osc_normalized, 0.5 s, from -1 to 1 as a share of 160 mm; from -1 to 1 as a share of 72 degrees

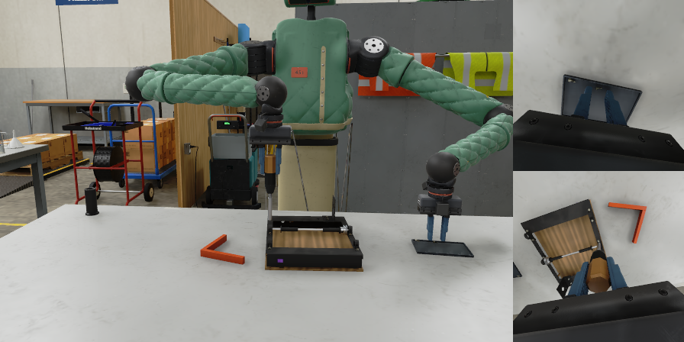R 750 -116 237, -2 0 -100, 0 -100 0, 31. L 666 370 27, 0 1 -100, 9 100 1, 25. Camera 1870 -38 475, -97 -10 -21, -10 99 0

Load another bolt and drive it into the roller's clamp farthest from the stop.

[0.000, 0.000, 0.000, 0.000, 0.000, 0.000, 0.62, 0.003, 0.003, -0.019, -0.001, 0.001, 0.007, 0.64]
